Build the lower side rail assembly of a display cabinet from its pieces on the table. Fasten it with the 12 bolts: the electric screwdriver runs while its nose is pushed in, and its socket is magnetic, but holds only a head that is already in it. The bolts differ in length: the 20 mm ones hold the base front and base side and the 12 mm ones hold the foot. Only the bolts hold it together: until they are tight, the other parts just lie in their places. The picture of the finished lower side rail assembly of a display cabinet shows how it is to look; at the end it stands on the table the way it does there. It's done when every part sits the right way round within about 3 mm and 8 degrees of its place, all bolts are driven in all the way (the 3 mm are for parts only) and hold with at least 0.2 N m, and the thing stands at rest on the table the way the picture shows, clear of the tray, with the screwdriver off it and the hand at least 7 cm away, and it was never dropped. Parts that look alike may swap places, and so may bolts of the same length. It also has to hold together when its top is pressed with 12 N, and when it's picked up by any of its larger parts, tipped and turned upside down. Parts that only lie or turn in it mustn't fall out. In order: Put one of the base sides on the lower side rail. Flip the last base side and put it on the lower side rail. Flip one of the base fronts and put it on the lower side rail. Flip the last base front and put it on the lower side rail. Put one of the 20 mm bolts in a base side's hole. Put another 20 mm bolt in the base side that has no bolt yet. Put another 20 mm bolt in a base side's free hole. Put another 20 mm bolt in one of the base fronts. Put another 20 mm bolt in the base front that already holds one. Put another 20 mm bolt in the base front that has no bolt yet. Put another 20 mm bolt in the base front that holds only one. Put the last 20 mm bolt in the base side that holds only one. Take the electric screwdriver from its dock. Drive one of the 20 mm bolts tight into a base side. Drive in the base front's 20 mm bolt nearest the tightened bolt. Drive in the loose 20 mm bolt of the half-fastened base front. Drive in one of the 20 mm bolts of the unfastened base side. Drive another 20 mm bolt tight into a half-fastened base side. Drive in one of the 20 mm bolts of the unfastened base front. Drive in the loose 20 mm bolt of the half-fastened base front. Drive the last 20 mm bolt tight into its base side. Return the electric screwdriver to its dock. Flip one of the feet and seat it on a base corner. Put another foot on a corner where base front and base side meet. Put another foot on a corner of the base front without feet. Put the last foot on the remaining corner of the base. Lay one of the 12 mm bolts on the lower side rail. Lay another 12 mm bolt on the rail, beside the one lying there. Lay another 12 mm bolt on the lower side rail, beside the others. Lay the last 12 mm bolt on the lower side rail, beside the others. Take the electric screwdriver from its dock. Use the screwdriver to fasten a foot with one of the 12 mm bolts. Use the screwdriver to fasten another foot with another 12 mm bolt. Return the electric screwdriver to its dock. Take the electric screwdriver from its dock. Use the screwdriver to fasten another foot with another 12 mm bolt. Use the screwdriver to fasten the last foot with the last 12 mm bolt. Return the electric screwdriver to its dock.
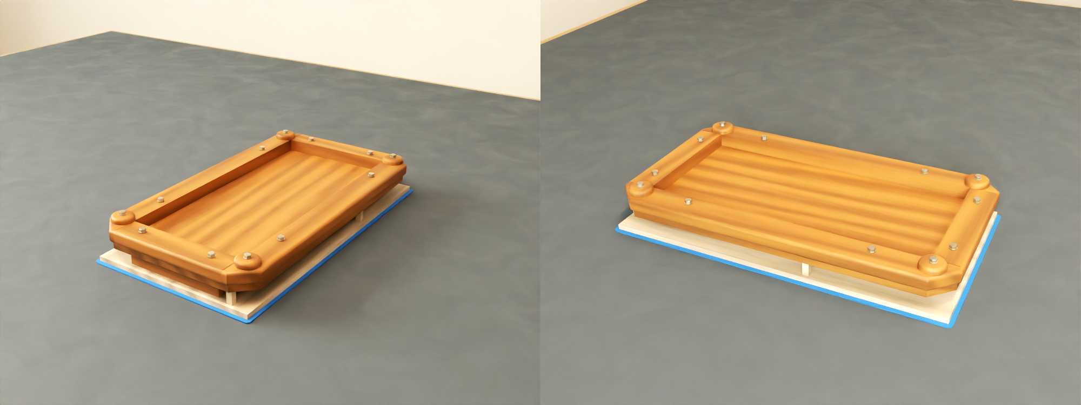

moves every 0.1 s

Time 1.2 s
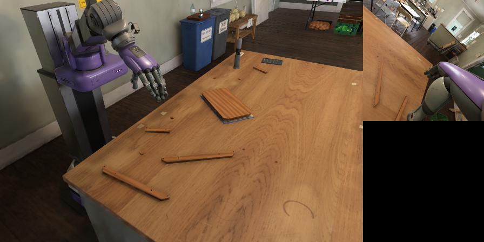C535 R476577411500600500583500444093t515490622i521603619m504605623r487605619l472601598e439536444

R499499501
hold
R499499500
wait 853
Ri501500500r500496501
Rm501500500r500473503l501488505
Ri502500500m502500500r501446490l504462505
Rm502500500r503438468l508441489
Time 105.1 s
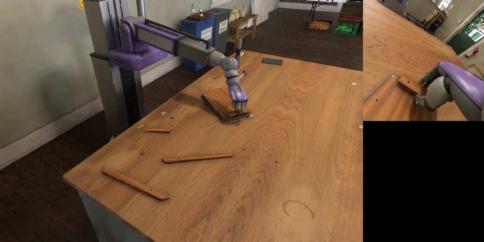C535 R570656501501600501533501406021t514527622i524563623m506564623r492529565l483531558e537602541

hold
hold
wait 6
Rt502509498
hold
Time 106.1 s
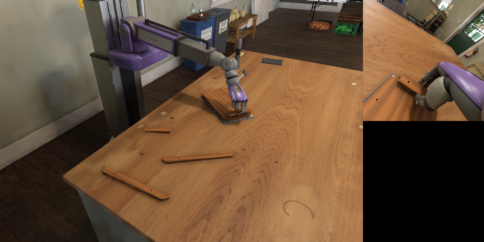C535 R570656501501600501533500406022t515527622i524563623m506564623r492529565l483531558e537602541

Rm500496499
hold
hold
Rt500509497
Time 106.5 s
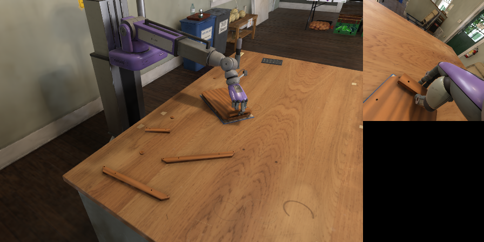C535 R570656501501600501533500406022t515527622i524563623m506564623r492529565l483531558e537602541

hold
hold
Rt501509498m500496498
hold
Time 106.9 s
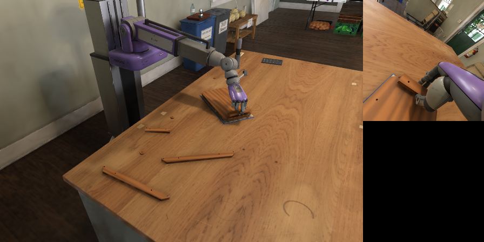C535 R570656501501600501533500406022t515527622i524563623m506564623r492529565l483531558e537602541

hold
hold
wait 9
R499500500501501500500
R499503500502503499500
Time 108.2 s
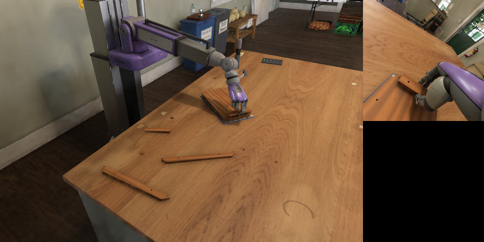C535 R570656501501600501532501405022t515527622i524563623m506564623r492529565l483531558e537602541

R498506499502505499500
hold
R499502500
hold
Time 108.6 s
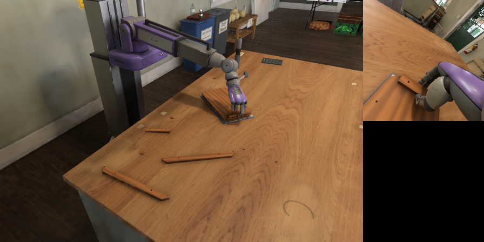C535 R570658500501600503529502404022t515527622i524563623m506564623r492529565l483531558e538604540

hold
R499500500
Ri499494499
R499500500
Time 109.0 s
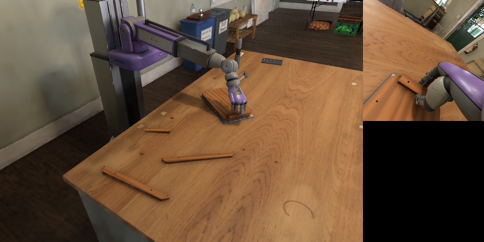C535 R570659500501600503529502404021t515527622i524563623m506564623r492529565l483531558e538604540

R499500500
Rt502509498i499495499
R499500500
hold
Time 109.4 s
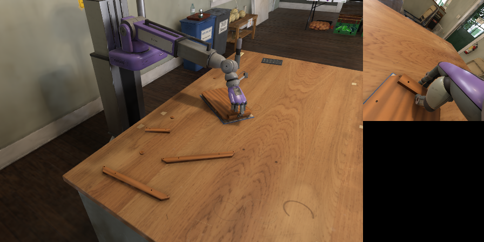C535 R570659500501600503529502404021t515527622i524562623m506564622r492529565l483531558e538605540

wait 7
Rt501508498i499496499m500497499
Rt500503500i500499500m500499500r500500499l501500500
Rt500499500i500501500m500501500r500500501l501500500
Rr499500500l500500501
Rt500499500i500501500m500501500r500500499l499500500
Rt500499500i500501500m500501500r500500499
hold
Rt500495500i500504500m500504500l501500500
Rt500493499i500511500m500507500r500501506l500500502
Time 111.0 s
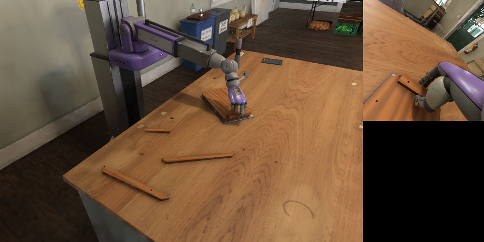C535 R570659500501600503529502404029t515523623i524567623m507568623r492529566l483531557e538605540

Rt500493499i500509500r499501507l500500505
Rt500498499i500504499r499501505l500501510
Rt500502500r499501507l500501509
Rt500502500i500501500m500503500r500501503l500500506
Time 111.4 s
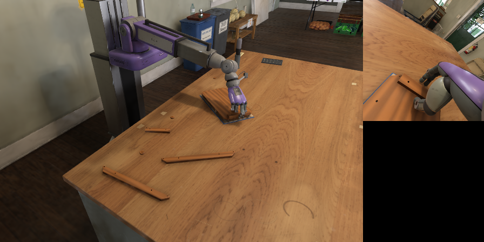C535 R570659500501600503529502404038t515520622i524573623m507573623r491530575l482532567e538605540

Rt500500501i500503500m500503500r500501503l500500504
R499498500t500499500m500503500r500501502l500501502
R499496500l500501502
R499494500l500501502
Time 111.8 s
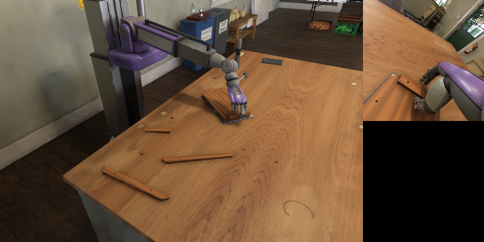C535 R570658500501600503529502404042t515519622i524576623m507576623r491532578l482532569e538604540

R500491500
R500488500
R499487501
R499489501
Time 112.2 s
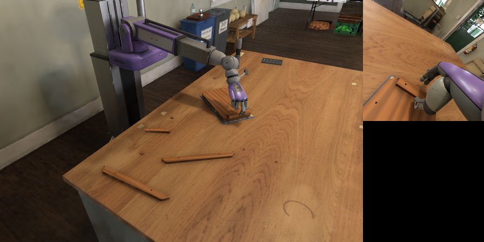C535 R570654501501600503529502404042t515519622i524576623m507576623r491532578l482532570e538601540

R499492500
hold
hold
hold
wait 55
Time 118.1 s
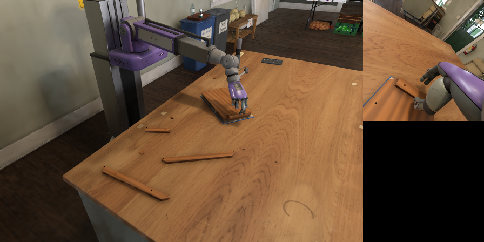C535 R570653500501600503529502404042t515519622i524576623m507576623r491532578l482532570e538599540

R498496501
R495489501500501499500
R488483502500503500500t500501500i500498500m500498500
R475483504500506500500t501505499
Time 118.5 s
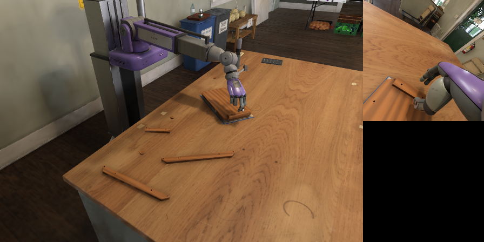C535 R568649501502600503527502404041t515519622i524576623m507576623r491532578l482532570e536596541

R465486507499509500500t501512498i499495500m500494499r500499496l501499497
R460491508499510500500t502520495i499491499m499490497l501499496
R462495507500510501500t499497501i500501500m500501500r500500501l500500501
R470498505500508501500r500500502
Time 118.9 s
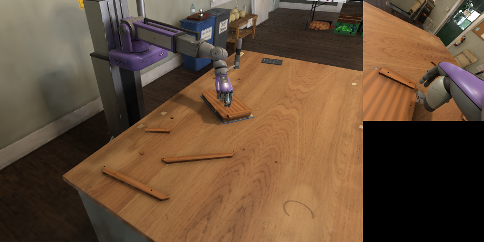C535 R552645504502600502513502401026t516530620i523571622m506570622r491531577l482531568e525593546

R479499503500505501500t499488503l500501502
R489499502m500502501l500501502
hold
Rt500499500
hold
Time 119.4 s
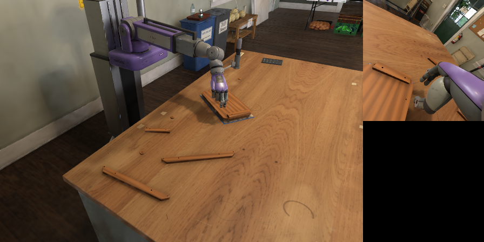C535 R548645505502600502510502401038t515522622i524574623m506574623r491531578l482532570e522593547

hold
B499499500
B496492500
B491481500
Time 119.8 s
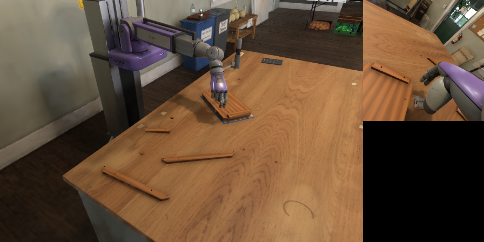C535 R546645504501600502510501401038t515521622i524574623m506574623r491531578l482532570e521593547

B485470500
B479460500
B474451500
B471444500
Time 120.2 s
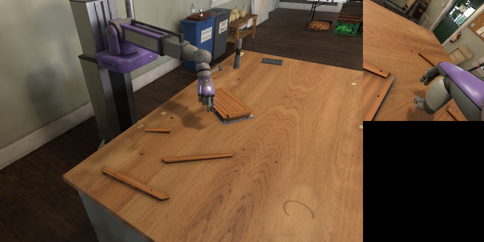C535 R528645494501600502510502401038t515521622i524574623m506574623r491531578l482532570e505593538

B470441500
B470441500
B471444500
B473447500
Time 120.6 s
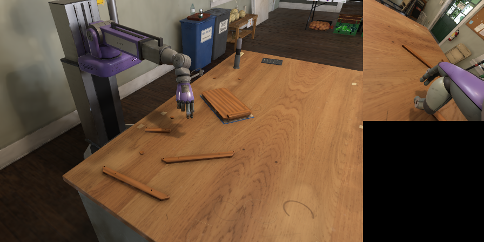C535 R505645481501600502510502401038t515521622i524574623m506574623r491531578l482532570e481593525

B477455500
B482464500
R501500501 B487475500
B493487500
